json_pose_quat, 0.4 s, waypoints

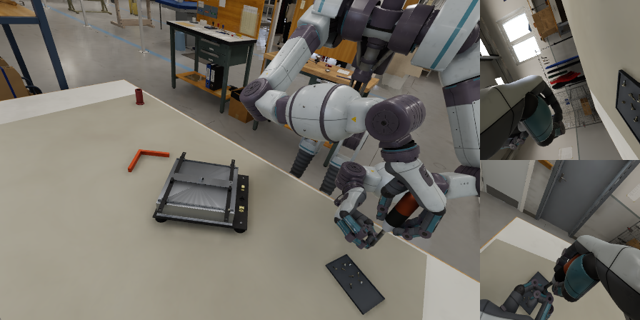R 546 294 268, 0 -1 -100, 19 98 -1, 22, tips 21 34 153, 34 76 154, 9 77 154. L 548 296 162, 49 86 -15, -86 45 -22, 0, tips 24 -50 133, 28 -65 135, 9 -55 81. Base. Camera 1074 167 652, -68 -42 -60, -61 78 15
{"right": {"position": [0.546, 0.294, 0.268], "rotation": [0.001, -0.095, -0.995, 0.005], "gripper": 0.022, "thumb": [0.021, 0.034, 0.153], "index": [0.034, 0.076, 0.154], "middle": [0.009, 0.077, 0.154]}, "left": {"position": [0.548, 0.296, 0.162], "rotation": [0.596, -0.451, 0.609, 0.264], "gripper": 0.000, "thumb": [0.024, -0.050, 0.133], "index": [0.028, -0.065, 0.135], "middle": [0.009, -0.055, 0.081]}, "base": [0.000, 0.000, 0.000]}

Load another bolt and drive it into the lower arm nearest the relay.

{"right": {"position": [0.546, 0.294, 0.269], "rotation": [0.002, 0.000, -1.000, 0.005], "gripper": 0.007, "thumb": [0.022, 0.059, 0.145], "index": [0.032, 0.065, 0.150], "middle": [0.009, 0.066, 0.150]}, "left": {"thumb": [0.024, -0.054, 0.131], "index": [0.028, -0.062, 0.134], "middle": [0.009, -0.055, 0.080]}}
